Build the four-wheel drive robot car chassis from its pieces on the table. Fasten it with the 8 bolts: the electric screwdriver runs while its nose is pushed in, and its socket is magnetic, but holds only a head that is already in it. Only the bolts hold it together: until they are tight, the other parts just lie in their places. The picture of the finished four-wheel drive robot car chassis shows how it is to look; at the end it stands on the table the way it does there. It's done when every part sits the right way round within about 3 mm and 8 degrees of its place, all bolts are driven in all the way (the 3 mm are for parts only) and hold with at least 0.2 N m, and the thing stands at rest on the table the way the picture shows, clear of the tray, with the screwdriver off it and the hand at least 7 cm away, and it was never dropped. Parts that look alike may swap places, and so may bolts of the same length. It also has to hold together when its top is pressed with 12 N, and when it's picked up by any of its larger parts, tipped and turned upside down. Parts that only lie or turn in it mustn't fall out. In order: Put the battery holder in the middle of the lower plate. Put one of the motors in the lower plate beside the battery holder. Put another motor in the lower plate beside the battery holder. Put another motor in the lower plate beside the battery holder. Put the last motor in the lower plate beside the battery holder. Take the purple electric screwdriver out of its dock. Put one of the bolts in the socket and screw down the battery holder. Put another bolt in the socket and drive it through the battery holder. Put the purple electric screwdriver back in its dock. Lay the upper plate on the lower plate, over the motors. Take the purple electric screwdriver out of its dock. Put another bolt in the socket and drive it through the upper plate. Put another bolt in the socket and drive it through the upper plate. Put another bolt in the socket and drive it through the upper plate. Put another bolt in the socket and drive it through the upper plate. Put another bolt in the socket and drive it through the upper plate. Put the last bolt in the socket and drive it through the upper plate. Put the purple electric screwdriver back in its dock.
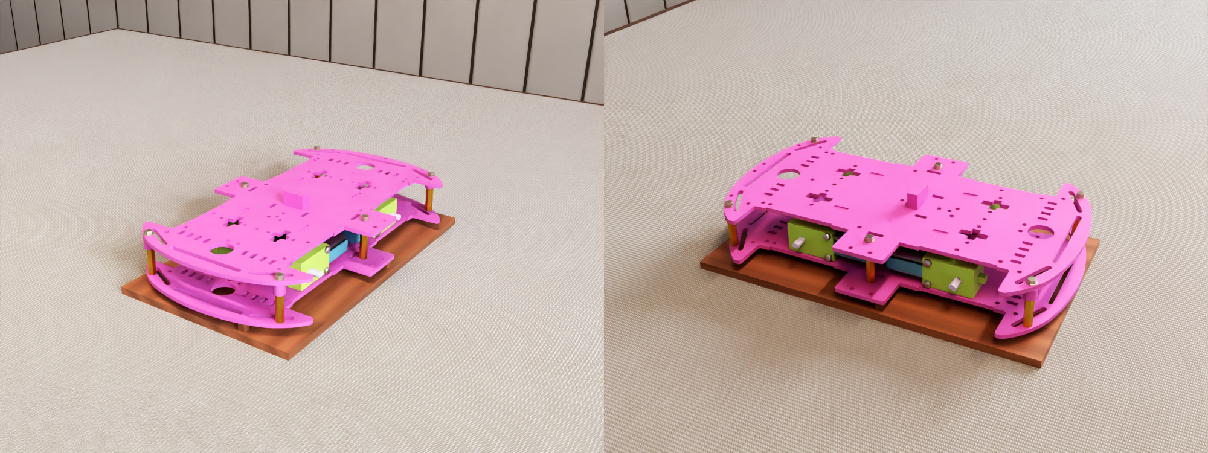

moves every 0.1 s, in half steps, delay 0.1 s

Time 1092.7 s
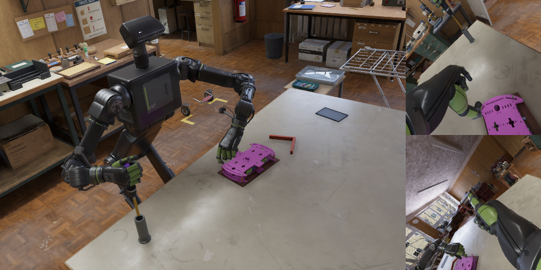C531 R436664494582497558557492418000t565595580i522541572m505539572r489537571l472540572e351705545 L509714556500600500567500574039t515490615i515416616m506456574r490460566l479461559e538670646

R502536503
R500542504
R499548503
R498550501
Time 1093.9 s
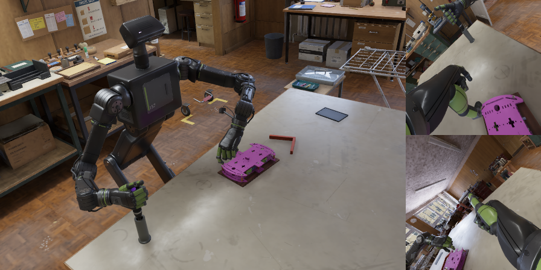C531 R437689494582498557557493418000t565595580i522540572m505539572r489537571l472540572e356714554 L509714556500600500567500574039t515490615i515416616m506456574r490460566l479461559e538670646

hold
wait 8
R501498502
R501504502
R501508502
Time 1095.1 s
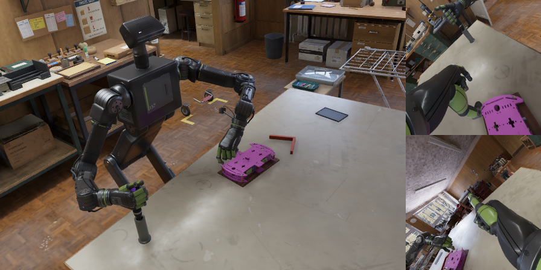C531 R437689494582498557557493418000t565595580i522540572m505539572r489537571l472540572e356714554 L509714556500600500567500574039t515490615i515416616m506456574r490460566l479461559e538670646

R501508502
R501506502e499498498
R502506503
R502506503
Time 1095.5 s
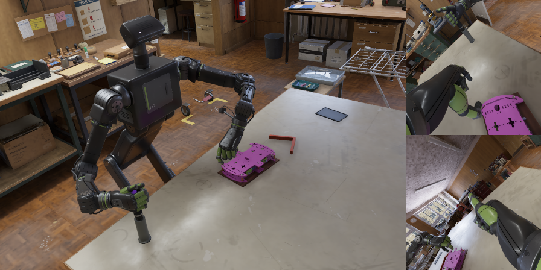C531 R437692494582498558557493418000t565595580i522540572m505539572r489537571l472540572e357714554 L509714556500600500567500574039t515490615i515416616m506456574r490460566l479461559e538670646

R501504502
hold
R499496503
hold
